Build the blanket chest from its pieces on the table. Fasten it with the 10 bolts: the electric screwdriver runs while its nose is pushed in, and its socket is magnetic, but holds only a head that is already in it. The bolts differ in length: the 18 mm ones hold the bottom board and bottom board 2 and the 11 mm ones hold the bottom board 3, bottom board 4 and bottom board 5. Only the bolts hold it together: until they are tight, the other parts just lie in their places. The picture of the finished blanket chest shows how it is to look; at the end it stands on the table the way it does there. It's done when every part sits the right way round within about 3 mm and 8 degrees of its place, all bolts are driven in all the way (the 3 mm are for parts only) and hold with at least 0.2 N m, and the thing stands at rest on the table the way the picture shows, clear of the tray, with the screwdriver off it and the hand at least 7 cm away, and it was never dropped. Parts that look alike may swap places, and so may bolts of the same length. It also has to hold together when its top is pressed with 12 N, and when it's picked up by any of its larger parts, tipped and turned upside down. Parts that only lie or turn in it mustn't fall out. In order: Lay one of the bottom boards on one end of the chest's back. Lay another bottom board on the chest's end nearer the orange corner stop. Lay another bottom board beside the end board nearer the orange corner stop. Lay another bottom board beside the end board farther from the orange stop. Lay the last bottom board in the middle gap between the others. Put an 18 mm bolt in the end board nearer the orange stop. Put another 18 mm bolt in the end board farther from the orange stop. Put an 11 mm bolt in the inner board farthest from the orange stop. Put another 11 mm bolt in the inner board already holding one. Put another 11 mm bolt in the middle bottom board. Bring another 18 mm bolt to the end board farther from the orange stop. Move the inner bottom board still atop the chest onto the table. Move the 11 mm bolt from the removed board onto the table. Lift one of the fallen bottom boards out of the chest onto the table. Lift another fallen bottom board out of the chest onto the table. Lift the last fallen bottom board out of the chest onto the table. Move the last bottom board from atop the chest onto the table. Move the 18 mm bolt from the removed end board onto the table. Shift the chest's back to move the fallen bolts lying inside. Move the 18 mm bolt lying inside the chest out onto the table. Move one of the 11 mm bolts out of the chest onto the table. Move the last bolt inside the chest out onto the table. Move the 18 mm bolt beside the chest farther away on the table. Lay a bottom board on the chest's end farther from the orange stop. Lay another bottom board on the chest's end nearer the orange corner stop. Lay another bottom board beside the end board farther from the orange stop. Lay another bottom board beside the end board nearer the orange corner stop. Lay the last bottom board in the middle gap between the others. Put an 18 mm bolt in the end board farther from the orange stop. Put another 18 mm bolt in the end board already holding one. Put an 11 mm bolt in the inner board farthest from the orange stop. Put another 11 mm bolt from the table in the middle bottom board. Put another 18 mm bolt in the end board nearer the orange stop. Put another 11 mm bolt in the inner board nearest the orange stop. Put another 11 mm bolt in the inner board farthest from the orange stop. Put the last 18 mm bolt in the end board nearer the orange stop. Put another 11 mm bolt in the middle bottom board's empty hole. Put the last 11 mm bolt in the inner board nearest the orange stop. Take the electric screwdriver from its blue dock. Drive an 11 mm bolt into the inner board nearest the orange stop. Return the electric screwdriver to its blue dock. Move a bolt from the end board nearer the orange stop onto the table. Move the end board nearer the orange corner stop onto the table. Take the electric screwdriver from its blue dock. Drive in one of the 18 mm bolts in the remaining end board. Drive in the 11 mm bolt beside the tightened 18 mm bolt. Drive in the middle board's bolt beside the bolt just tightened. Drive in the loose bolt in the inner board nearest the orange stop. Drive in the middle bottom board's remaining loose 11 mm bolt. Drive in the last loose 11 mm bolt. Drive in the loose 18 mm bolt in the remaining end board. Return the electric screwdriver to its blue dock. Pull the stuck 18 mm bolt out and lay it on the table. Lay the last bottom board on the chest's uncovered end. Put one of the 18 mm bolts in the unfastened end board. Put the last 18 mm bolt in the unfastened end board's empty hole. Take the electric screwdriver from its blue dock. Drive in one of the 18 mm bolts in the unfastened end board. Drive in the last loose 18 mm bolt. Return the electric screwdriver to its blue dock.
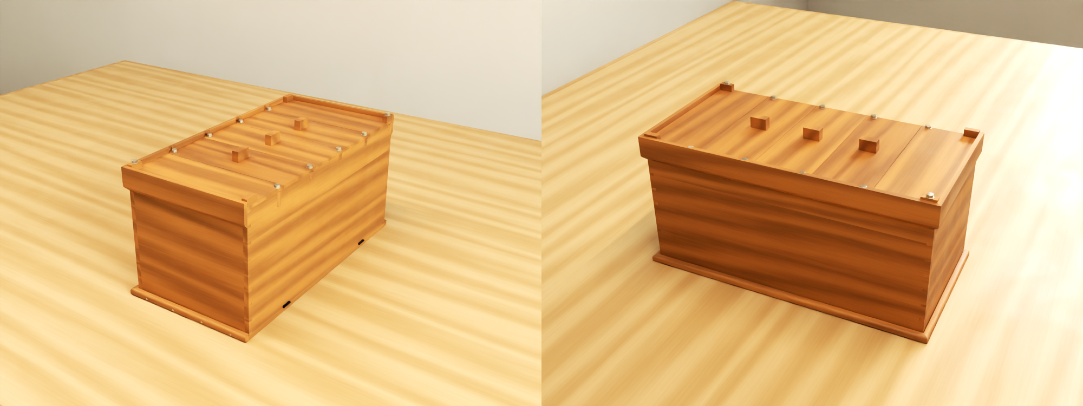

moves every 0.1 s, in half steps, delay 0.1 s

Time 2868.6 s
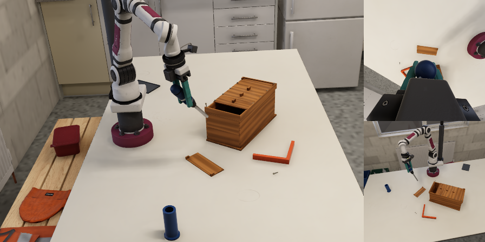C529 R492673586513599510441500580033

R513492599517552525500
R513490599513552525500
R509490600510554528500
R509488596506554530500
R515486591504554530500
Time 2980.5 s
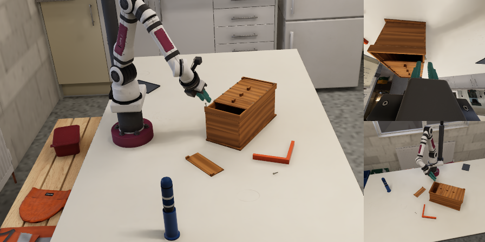C529 R509700642533577554418495557018

hold
hold
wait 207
R500502500
R500506500
R502510502
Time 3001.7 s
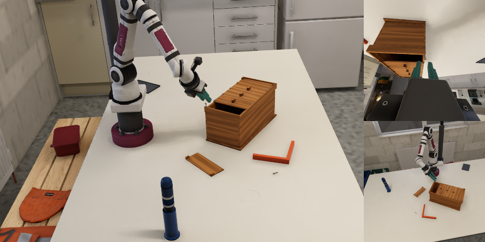C529 R509701642534577555418495557018

R504514504
R504516506
R502518504
R500518504
R500518506
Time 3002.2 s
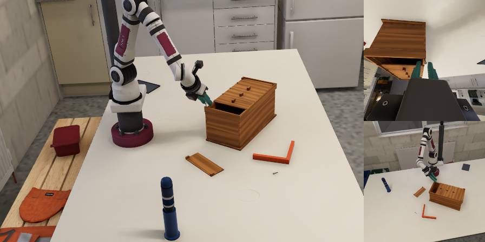C529 R510705643534577555418495557018

R500516506
R500512504
R500506502
R500504502
R502502502
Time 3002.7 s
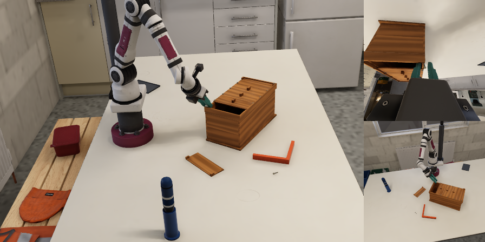C529 R510708645534577555418495557018

hold
R500500500
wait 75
R502500498
hold
R502500500500498500483
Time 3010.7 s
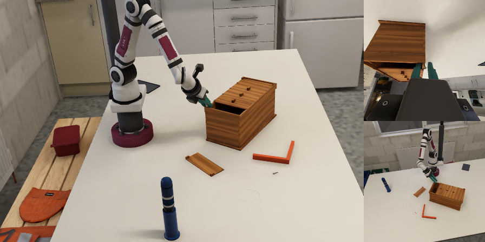C529 R511708644534577555418495557018

hold
hold
hold
R498500500502500502500
hold
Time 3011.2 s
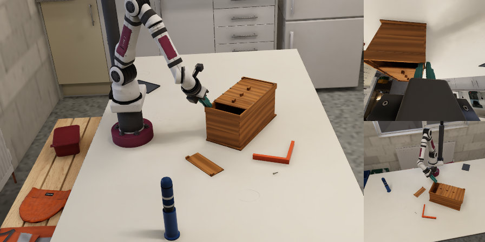C529 R511708644535577554418497557008

R498502502
hold
hold
hold
hold
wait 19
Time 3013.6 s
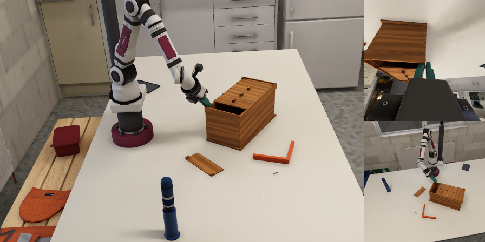C529 R511708644536577553418498558008

hold
hold
hold
hold
hold
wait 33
